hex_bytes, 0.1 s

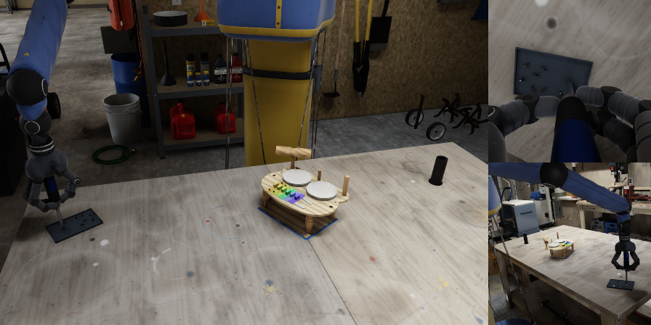R -556 691 958, -2 100 -1, -67 -2 -74, 14, tips 0 -21 158, 15 16 160, -15 16 160. Base. Camera 793, 0 50 87, 100 0 0

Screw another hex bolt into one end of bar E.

80380380D7F880B7E4FF0800800800800800800800800800800800800
